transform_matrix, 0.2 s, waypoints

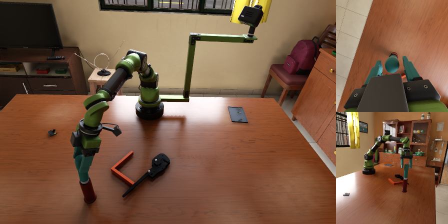R 561 -215 217, 20 -33 -92, -85 -52 0, 59. Camera 1037 26 797, -79 7 -61, 4 100 5
matrix: 0.485 -0.852 0.196 0.561 -0.788 -0.523 -0.326 -0.215 0.380 0.003 -0.925 0.217; gripper: 0.059

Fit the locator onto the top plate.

matrix: 0.484 -0.852 0.198 0.550 -0.787 -0.523 -0.326 -0.197 0.382 0.002 -0.924 0.223; gripper: 0.067
